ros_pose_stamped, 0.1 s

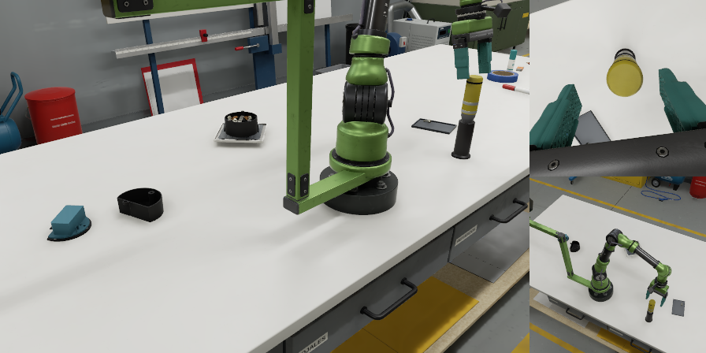R -31 -382 980, -25 2 -97, 9 100 0, 80. Camera -573 751 1269, 69 -58 -44, -65 -76 -2
pose: {position: {x: -0.0308, y: -0.3822, z: 0.9805}, orientation: {x: -0.046, y: -0.991, z: -0.005, w: 0.124}}
gripper: {position: 0.0802}

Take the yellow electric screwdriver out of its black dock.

pose: {position: {x: -0.0339, y: -0.3796, z: 0.9645}, orientation: {x: -0.046, y: -0.991, z: -0.005, w: 0.124}}
gripper: {position: 0.0542}
